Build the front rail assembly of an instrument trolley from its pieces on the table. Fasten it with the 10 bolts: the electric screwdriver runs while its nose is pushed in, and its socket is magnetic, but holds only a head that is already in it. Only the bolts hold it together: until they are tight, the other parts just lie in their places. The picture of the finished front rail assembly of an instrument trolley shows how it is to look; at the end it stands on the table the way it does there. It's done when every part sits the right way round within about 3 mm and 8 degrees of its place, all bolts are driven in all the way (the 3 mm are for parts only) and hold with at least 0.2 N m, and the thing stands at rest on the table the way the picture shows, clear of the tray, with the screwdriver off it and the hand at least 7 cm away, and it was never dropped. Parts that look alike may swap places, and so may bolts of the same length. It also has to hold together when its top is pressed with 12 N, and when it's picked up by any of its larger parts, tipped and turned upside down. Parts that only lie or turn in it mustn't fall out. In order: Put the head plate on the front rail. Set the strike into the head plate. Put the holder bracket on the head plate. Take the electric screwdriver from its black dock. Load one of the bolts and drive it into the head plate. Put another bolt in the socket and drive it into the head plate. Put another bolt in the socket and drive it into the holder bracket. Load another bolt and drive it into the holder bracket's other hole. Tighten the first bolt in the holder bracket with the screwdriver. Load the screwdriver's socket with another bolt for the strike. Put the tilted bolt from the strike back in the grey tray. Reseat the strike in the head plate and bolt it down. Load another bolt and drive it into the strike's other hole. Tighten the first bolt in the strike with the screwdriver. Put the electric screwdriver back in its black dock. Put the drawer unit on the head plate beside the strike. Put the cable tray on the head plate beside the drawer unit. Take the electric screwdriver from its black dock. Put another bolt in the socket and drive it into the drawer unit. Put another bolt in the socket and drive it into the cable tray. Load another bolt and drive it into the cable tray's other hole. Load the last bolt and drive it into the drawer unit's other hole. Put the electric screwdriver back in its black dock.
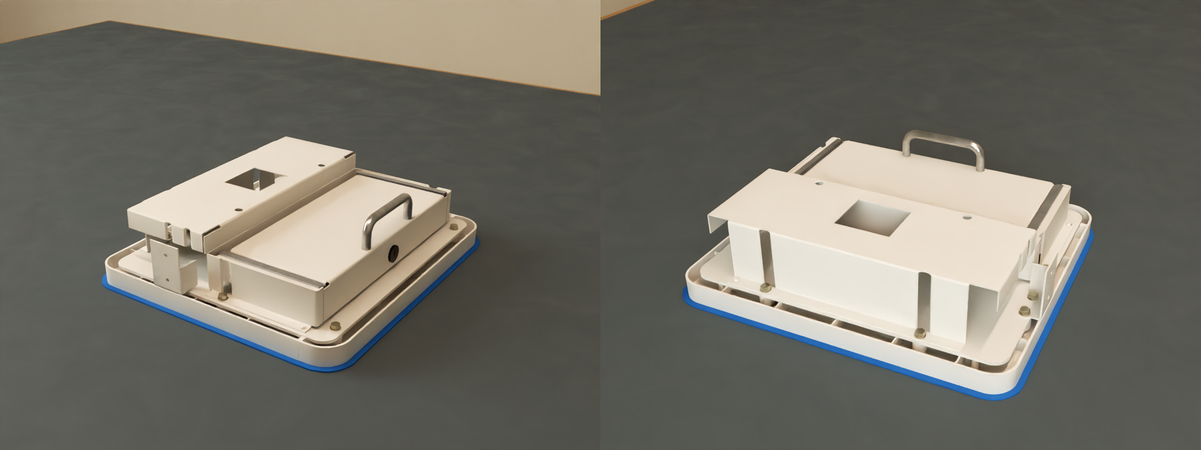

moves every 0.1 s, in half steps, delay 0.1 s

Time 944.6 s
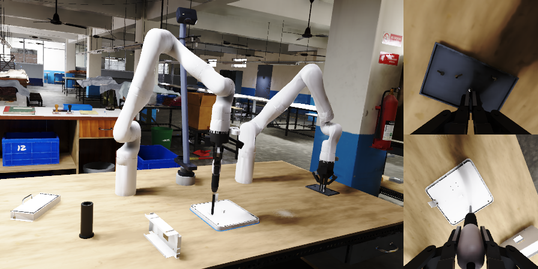C511 R521596551500600497497497400034e457477577 L672642660498600500583502444003e632495646

hold
hold
hold
hold
hold
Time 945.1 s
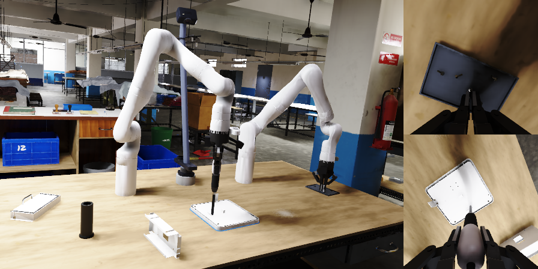C511 R521596551500600497497497400034e457477577 L672642660498600500583502444003e632495646

hold
hold
hold
hold
hold
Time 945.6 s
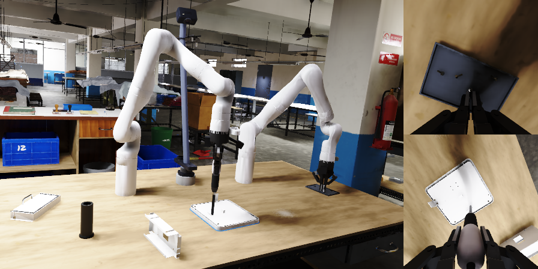C511 R521596551500600497497497400034e457477577 L672642660498600500583502444003e632495646

hold
hold
hold
R500506500
hold
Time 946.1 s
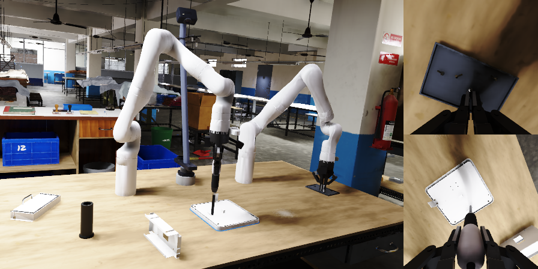C511 R521596551500600497497497400034e457477577 L672642660498600500583502444003e632495646

hold
hold
hold
hold
hold
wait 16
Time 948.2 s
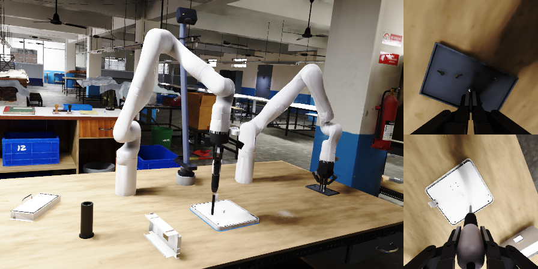C511 R521596551500600497497497400034e457477577 L672642660498600500583502444003e632495646

hold
hold
hold
hold
hold
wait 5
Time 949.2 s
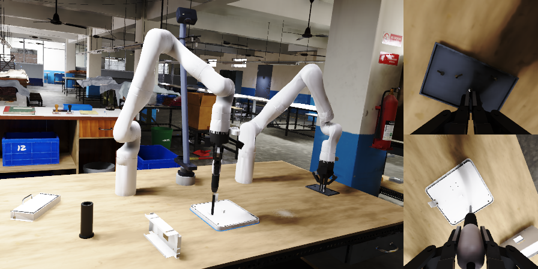C511 R521596551500600497497497400034e457477577 L672642660498600500583502444003e632495646

hold
hold
hold
hold
hold
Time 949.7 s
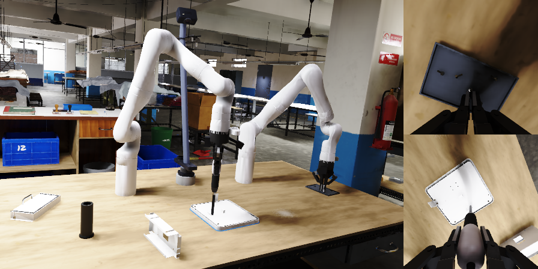C511 R521596551500600497497497400034e457477577 L672642660498600500583502444003e632495646

hold
hold
hold
hold
hold
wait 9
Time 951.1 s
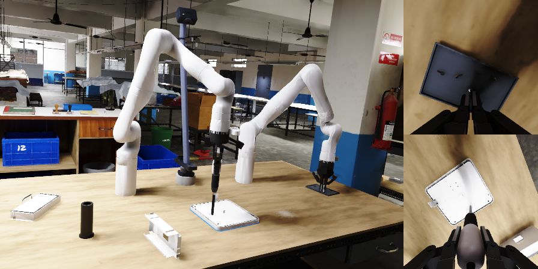C511 R521596551500600497497497400034e457477577 L672642660498600500583502444003e632495646

hold
hold
hold
hold
hold
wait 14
